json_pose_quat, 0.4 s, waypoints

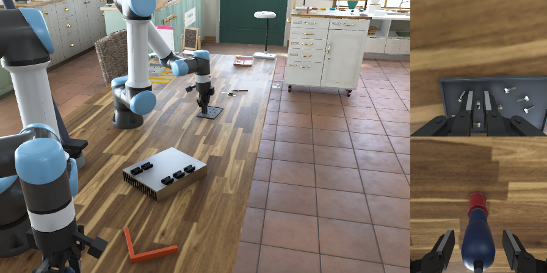R 414 -664 190, -1 -1 -100, 0 -100 1, 61. L 402 608 31, 5 0 -100, 18 98 0, 11. Camera 802 -1122 781, -20 87 -46, 97 22 0
{"right": {"position": [0.414, -0.664, 0.190], "rotation": [0.005, 1.000, 0.001, -0.005], "gripper": 0.061}, "left": {"position": [0.402, 0.608, 0.031], "rotation": [0.025, 0.089, 0.996, 0.000], "gripper": 0.011}}

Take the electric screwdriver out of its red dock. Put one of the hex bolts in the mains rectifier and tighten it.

{"right": {"position": [0.414, -0.664, 0.188], "rotation": [0.008, 1.000, 0.002, -0.004], "gripper": 0.026}, "left": {"position": [0.402, 0.608, 0.029], "rotation": [0.025, 0.084, 0.996, 0.000], "gripper": 0.012}}
